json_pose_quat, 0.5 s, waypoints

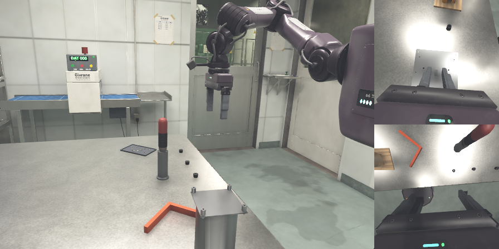R 373 -350 283, 0 0 -100, 0 -100 0, 110. L 540 331 50, -2 -57 -82, -100 2 1, 26. Base. Camera 681 395 447, -26 -93 -25, -96 27 3
{"right": {"position": [0.373, -0.350, 0.283], "rotation": [0.001, -1.000, 0.000, 0.001], "gripper": 0.110}, "left": {"position": [0.540, 0.331, 0.050], "rotation": [0.219, 0.670, -0.678, 0.208], "gripper": 0.026}, "base": [0.000, 0.000, 0.000]}

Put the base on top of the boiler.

{"left": {"position": [0.540, 0.331, 0.046], "rotation": [0.216, 0.670, -0.679, 0.210]}}
